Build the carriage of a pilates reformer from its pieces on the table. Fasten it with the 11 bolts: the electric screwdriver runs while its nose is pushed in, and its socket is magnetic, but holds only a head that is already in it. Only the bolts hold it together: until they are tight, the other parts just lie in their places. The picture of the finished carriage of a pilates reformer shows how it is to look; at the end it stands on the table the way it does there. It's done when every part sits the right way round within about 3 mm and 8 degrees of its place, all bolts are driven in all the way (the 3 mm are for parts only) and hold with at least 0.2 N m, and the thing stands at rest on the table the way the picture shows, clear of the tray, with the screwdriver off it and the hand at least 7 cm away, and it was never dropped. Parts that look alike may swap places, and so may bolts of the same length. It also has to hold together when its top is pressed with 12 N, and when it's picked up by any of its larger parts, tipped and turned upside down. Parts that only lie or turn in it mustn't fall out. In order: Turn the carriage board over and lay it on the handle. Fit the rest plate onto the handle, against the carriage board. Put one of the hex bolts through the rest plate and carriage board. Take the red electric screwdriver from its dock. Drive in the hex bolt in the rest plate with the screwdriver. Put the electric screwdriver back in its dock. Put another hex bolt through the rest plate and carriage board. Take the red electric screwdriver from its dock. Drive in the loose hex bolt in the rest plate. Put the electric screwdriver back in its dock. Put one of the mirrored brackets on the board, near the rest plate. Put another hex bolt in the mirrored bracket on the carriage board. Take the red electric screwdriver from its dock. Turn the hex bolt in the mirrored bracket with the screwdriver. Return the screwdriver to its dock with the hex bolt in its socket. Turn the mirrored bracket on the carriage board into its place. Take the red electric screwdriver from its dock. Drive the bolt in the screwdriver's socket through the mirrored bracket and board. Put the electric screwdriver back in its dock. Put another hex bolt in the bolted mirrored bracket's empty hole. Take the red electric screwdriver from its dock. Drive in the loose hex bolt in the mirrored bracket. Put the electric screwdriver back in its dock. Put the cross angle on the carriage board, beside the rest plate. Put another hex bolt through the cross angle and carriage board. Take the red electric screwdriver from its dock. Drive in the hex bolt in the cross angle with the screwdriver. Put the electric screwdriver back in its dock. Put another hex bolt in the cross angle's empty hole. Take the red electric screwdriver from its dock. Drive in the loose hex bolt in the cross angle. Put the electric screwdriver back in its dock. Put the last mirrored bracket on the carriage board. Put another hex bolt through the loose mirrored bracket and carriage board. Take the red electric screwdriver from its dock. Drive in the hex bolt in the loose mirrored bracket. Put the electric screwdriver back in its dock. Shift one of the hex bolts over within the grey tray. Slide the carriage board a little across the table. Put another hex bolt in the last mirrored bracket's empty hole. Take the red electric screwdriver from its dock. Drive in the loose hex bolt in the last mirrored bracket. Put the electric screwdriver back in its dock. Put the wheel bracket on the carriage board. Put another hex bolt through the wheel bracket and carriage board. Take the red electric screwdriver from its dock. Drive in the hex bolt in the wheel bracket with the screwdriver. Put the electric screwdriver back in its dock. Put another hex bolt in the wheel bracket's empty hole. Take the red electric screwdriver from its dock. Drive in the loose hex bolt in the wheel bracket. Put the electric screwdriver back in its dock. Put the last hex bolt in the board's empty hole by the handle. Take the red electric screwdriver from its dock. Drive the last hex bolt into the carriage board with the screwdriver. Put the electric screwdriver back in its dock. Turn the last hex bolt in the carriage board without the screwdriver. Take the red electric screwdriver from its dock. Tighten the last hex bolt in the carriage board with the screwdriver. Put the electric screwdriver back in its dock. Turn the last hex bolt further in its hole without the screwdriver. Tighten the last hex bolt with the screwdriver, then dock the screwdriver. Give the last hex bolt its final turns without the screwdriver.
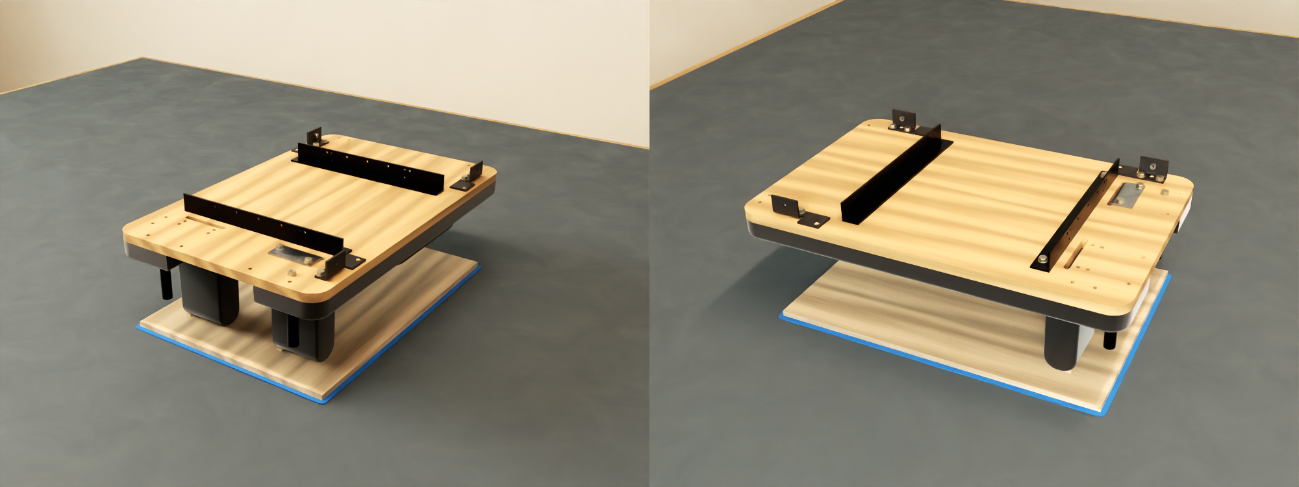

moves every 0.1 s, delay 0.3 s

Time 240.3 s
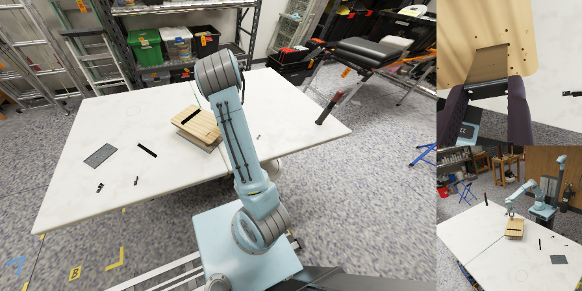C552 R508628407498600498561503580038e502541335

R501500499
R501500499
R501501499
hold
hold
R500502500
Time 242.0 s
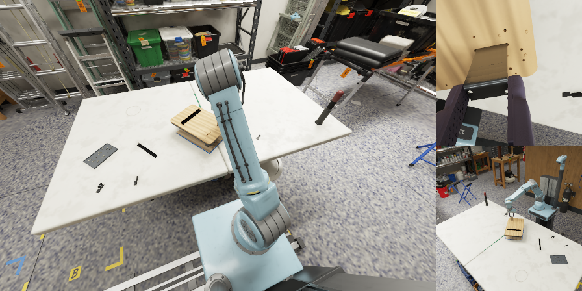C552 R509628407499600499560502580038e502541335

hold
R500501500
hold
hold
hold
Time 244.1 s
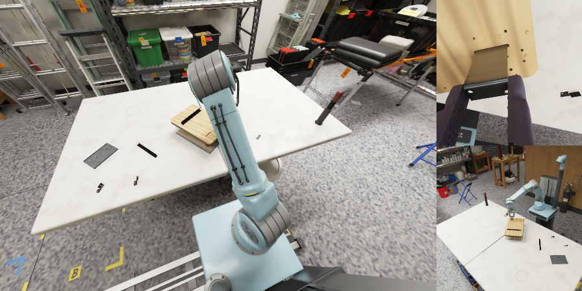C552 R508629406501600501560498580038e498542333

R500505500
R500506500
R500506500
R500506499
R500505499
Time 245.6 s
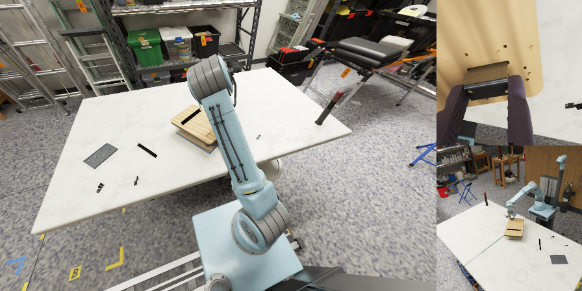C552 R508638406501600501560499580038e497545337

R500505500
R499504500
hold
R500502500
hold
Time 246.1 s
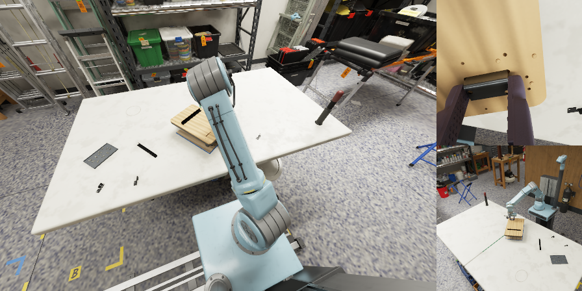C552 R508641406501600501560498580038e497547338

R500501500
R500501500
hold
hold
hold
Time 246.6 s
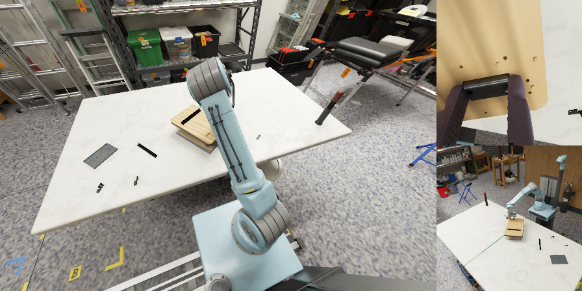C552 R508642406501600501560498580038e496547338

hold
hold
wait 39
R500500500500500500514
R500500500500500500506
hold
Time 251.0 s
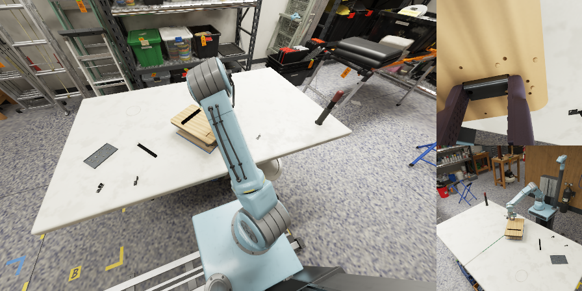C552 R508643406501600501560499580038e497547338

hold
hold
R501500500
R501499501
hold
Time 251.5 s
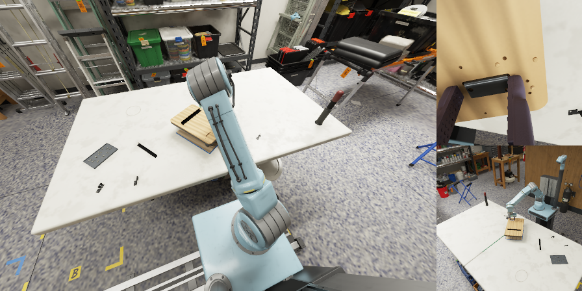C552 R508643406501600501560499580044e497547338

R501496501
R501490500
R500486500
R500486500
R500490500
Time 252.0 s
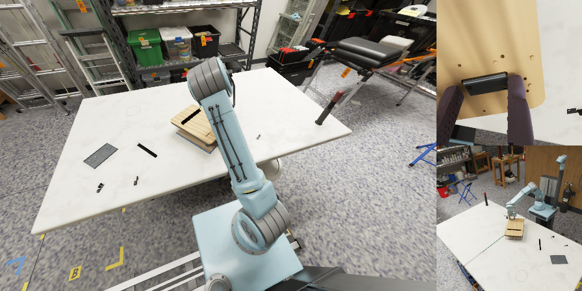C552 R509641407501600501560499580044e497547338

R500495500
hold
hold
hold
hold
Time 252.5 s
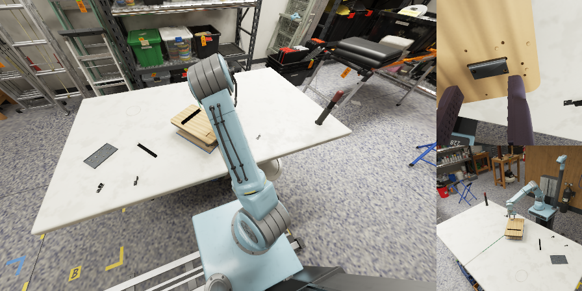C552 R509636407501600501560499580045e498544336

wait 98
R499498500
R497493499499498500500
R491490498498495501466
R478494495496490504500
R466499493492484506500
R456501493490479509500
R450502492490476511500
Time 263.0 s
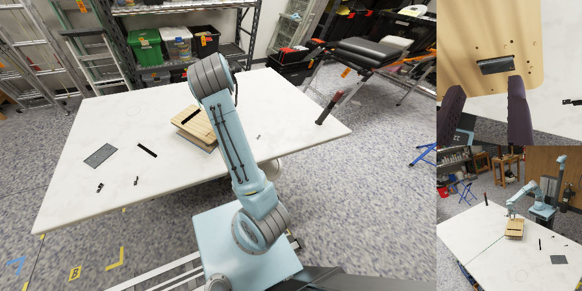C552 R505633406499600499556501583034e498543335

R448502492490475513500
R446502492490474515500
R447502491491475516500
R445501490492475518500
R445502491493476519500
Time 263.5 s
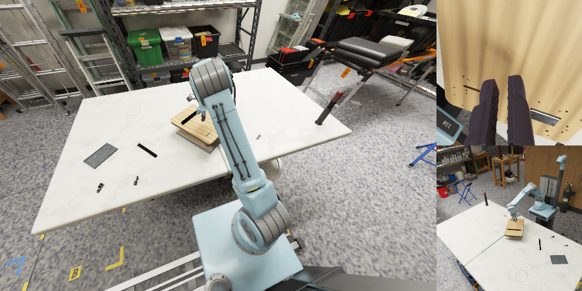C552 R480634402485596478514524596010e498548340

R445503490494476520500
R445503489495478521500
R444501488495479522500
R444501487495479524500
R447500487496481524500
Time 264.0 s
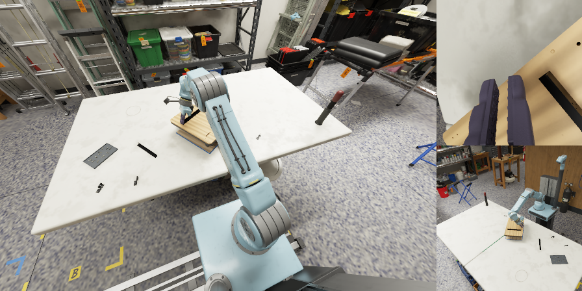C552 R450634396469584455460532586011e495560349

R451501490498484522500
R456501493498486520500
R467501495499490516500
R477501497499494512500
R489500498
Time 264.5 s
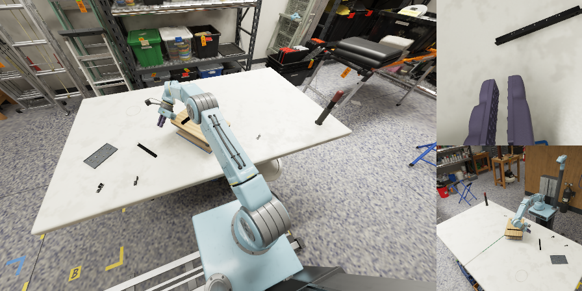C552 R421634391458564436423511562010e488580357

hold
R500499500500500501500
hold
hold
hold
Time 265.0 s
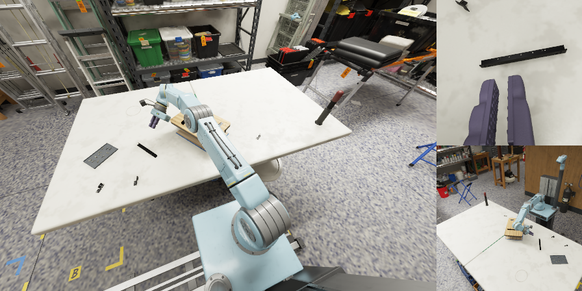C552 R413634389454557432417500556011e483594359

hold
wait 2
B501503500
B501510500
B500521500
B500533500
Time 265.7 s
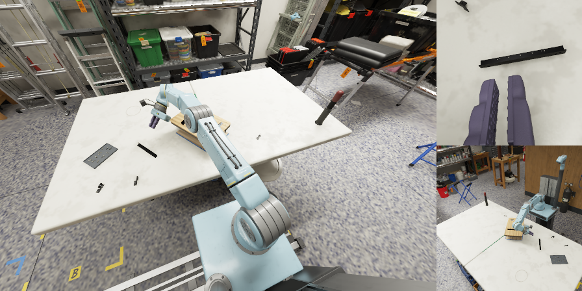C552 R413635389454557432417500556011e483594359

B500543499
B500551499
B501557499
B501561500
B500562500
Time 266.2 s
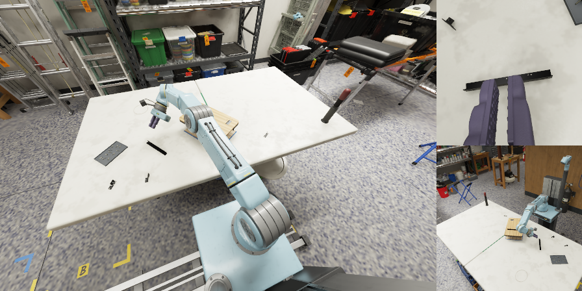C552 R413635389454557432417500556011e485594360

B500562499
B500561499
B500557499
B501550500
B500542500
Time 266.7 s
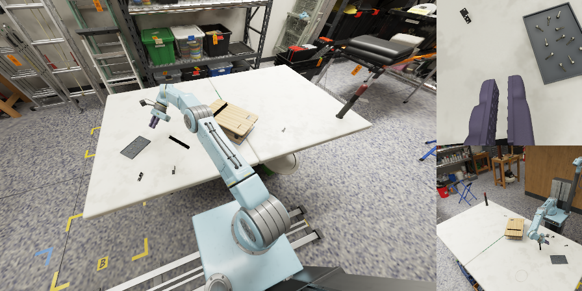C552 R413635389454557432417500556010e486594360

B499533500
B500522499
B501511499
hold
hold
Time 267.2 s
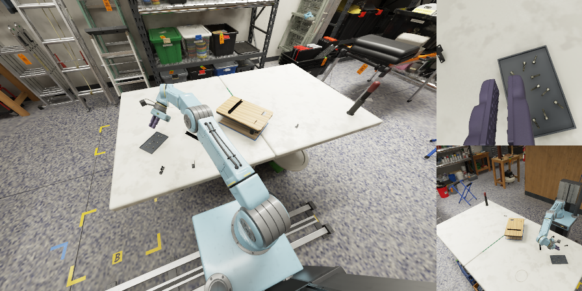C552 R413634390454557432417500556010e484594359

hold
hold
hold
hold
hold
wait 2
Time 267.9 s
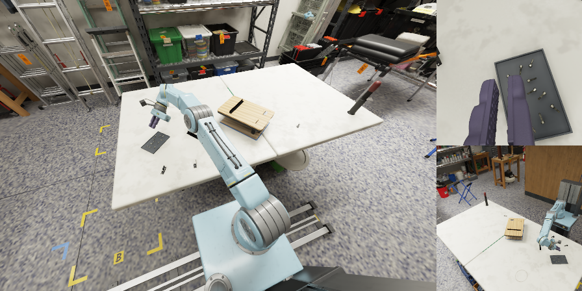C552 R413635389454557432417500556010e483594359

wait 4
R500501500
R500507500
R500515501
R500524501
R500531500
R499537498
R499539498500499500500
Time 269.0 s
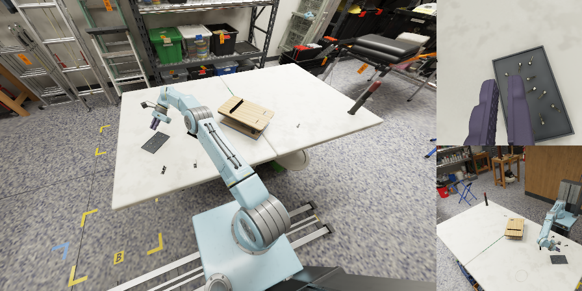C552 R413639390454557432417500556010e483596359

R499534498
R499524499
R499515499
R500511500
R501506500
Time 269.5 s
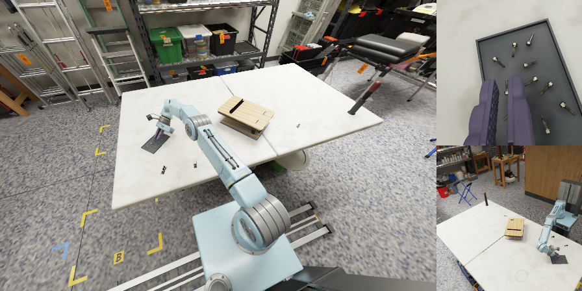C552 R412658389455557431416500555011e482607360

R501503501
R501501501
hold
R500500500
hold
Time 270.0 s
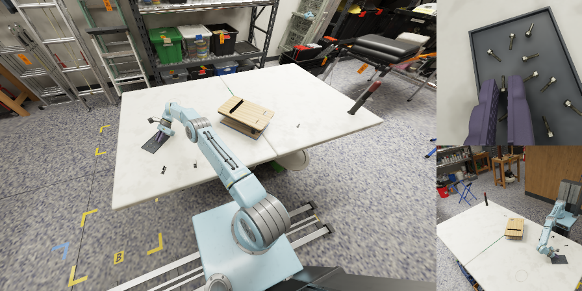C552 R412662389455557431417500555010e481611360

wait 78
R501500499500502500500
R502500498500505500500
R502500498500505500500
R501502499500503500500
R500503500
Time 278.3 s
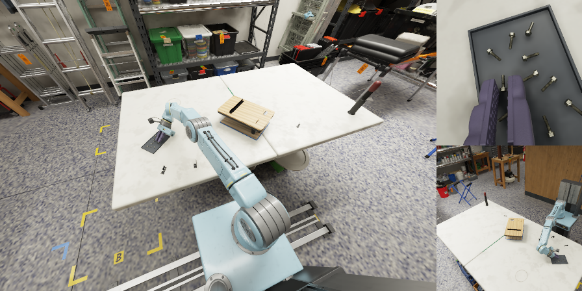C552 R413662389454557432417500556011e482609360

R500503500
hold
R500501500
R500501500
R500502500
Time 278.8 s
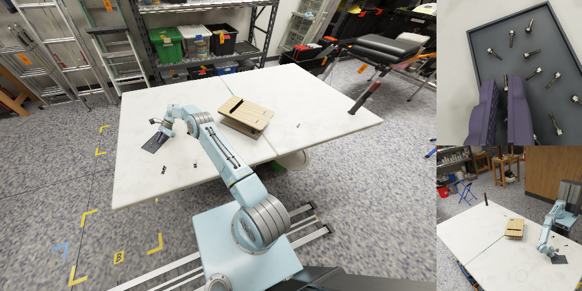C552 R413663388450557434420500560010e484604361

hold
R500502500
hold
R500502501
R500500500
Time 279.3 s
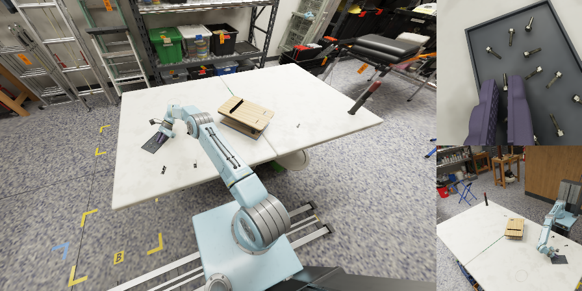C552 R413664388451557434420500560010e484605361

hold
hold
hold
hold
hold
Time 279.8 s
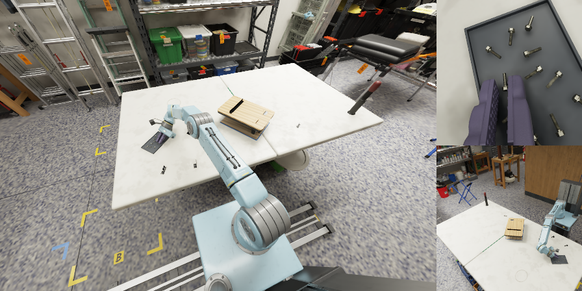C552 R413664388451557434420500560011e484605361

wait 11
R500500501
R501500500
hold
hold
R500501500500500500503
hold
R500501500500500500495
hold
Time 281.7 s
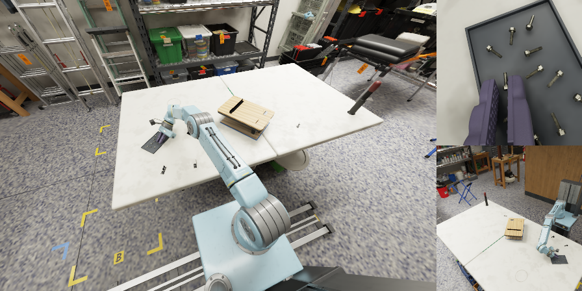C552 R413664388451557434420500560011e484605361

hold
hold
hold
R500500500
hold
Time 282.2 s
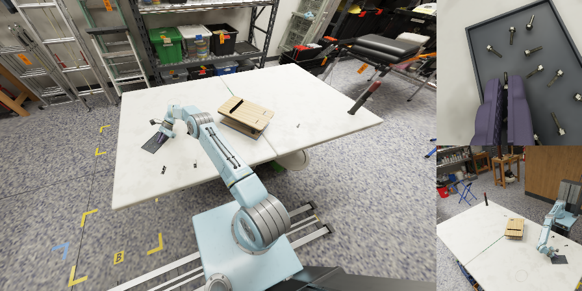C552 R413664388450557434420500560007e484605361

R500499500
R500498500
R499497500
R499495500
R500495500
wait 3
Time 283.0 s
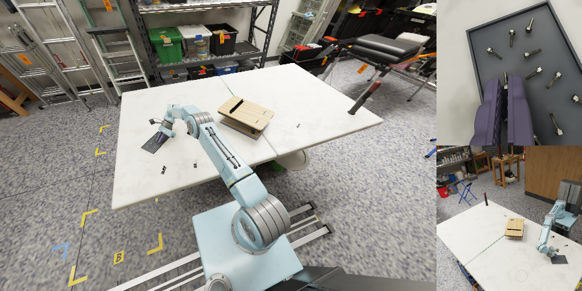C552 R413663388450557434420500560007e484604361

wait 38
R500498500
R500492501
R501483501
R502473501
R506467501501500499500
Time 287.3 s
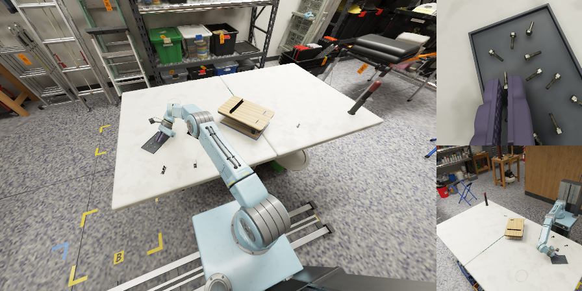C552 R413662388450557434420500560007e484603361

R515463503503500497500
R527464506504501494500
R541475510506501491500
R549488512507501489500
R552495512507502489500
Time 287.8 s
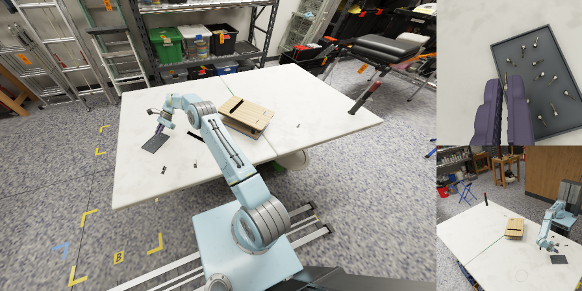C552 R418645389452560436420500560007e487590360

R551497512508502488500
R553498512509502488500
R554497511509502488500
R553497512508502488500
R551498512508502489500
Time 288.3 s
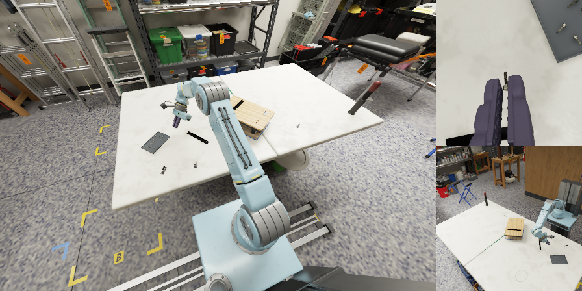C552 R445640395464577447424508564007e498570357

R553499512509502489500
R553499511509502489500
R551498511509503489500
R552497512509503489500
R551496513509502489500
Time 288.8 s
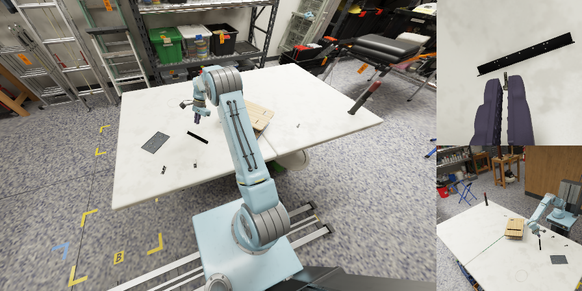C552 R474638401480590463429513569007e506557352

R551496513509502489500
R551496512509503489500
R553497511510503489500
R555498512510503490500
R556497512510503490500
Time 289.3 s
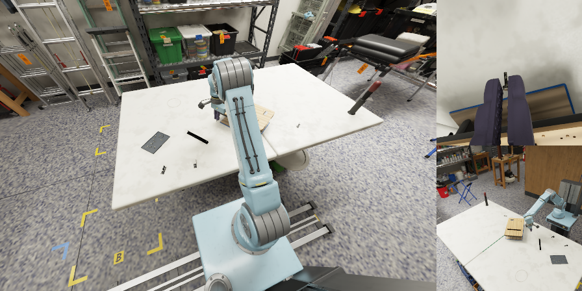C552 R503637408497598479435514575007e512549347

R556496513510503490500
R554495513510503490500
R552496513510503490500
R550496513511503491500
R551495514511503491500
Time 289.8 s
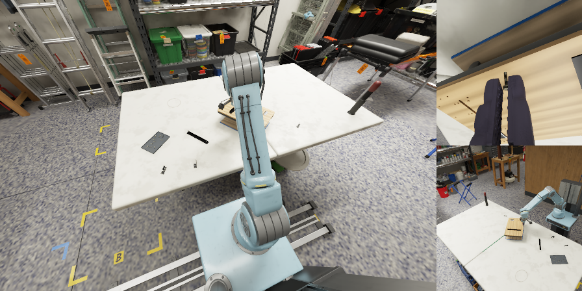C552 R533635414516599497442511581007e518545345

R548495513510503491500
R542496511509503492500
R536497508508502493500
R527499507506501495500
R516501506504501497500
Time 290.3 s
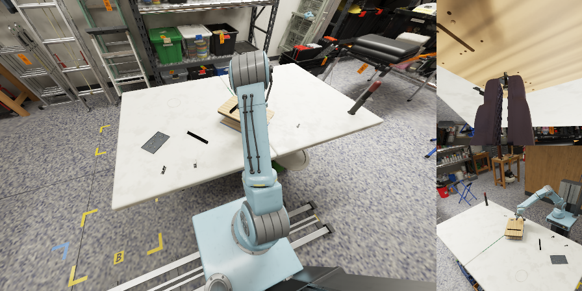C552 R560633421532594514448505586007e523545346

R508504504
R503506502501500499500
R501506501
R500503501
hold
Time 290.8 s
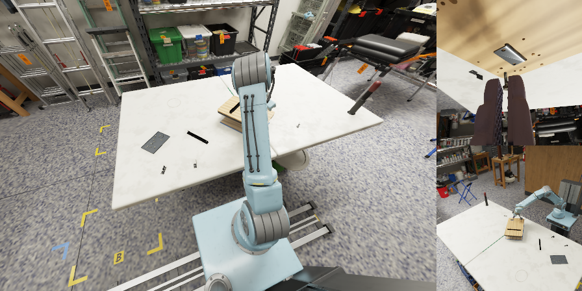C552 R571633424539590521450501587007e525546348

R500500500
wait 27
R500503500
R500508499
R500510499
R501508499
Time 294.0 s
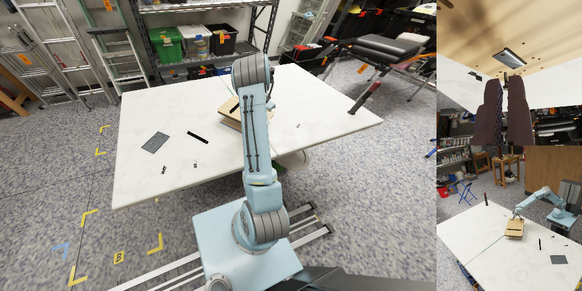C552 R572634424539590521450501587007e525547349

R501505500
R501504500
R500503500
hold
hold
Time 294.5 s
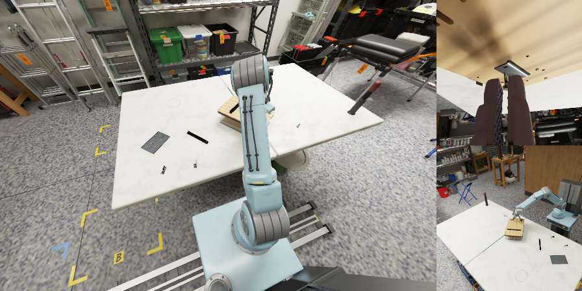C552 R572638424539590521450501587007e525549350

hold
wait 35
R499500500500500499500
hold
hold
hold
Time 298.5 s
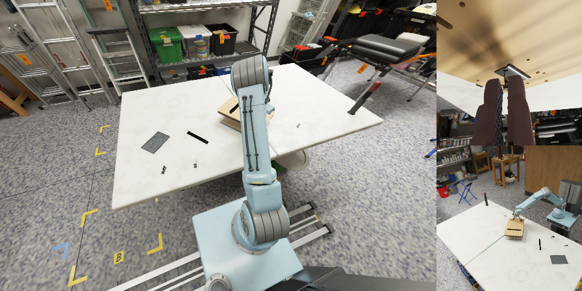C552 R572639424539589521450501587007e525549350

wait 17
R500500500500500499500
R500500500500500498500
hold
hold
hold
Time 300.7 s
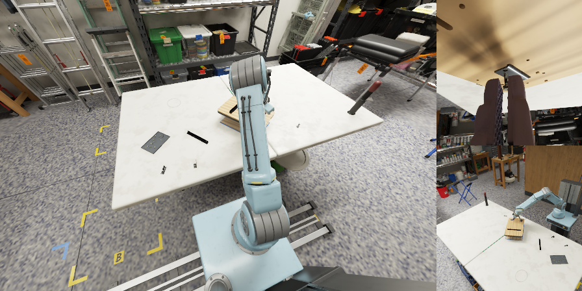C552 R572639424541589521450502587007e524550350

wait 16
R500502500
R500504500
R500505500e502505499
R500504500
R500502500
